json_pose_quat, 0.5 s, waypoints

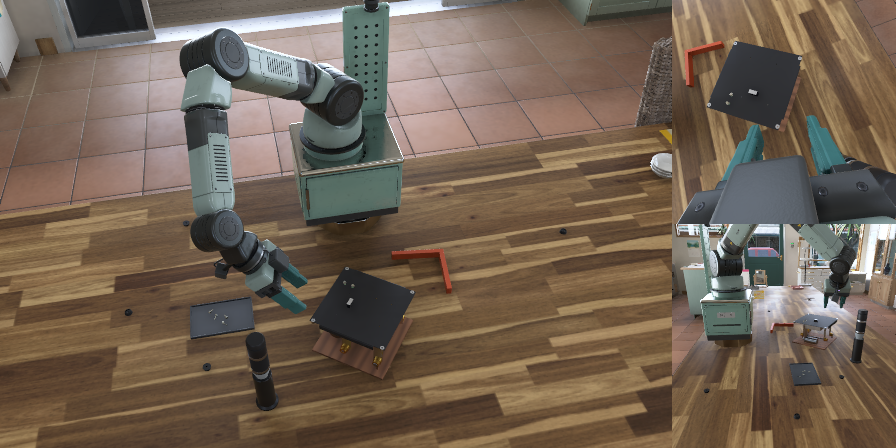R 454 -182 226, 12 59 -80, 98 -18 1, 55. Camera 1272 -223 1213, -71 11 -70, 18 98 -3
{"arm": {"position": [0.454, -0.182, 0.226], "rotation": [0.198, -0.729, -0.607, -0.245], "gripper": 0.055}}

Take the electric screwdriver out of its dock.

{"arm": {"position": [0.530, -0.262, 0.260], "rotation": [0.032, -0.699, -0.713, -0.037]}}
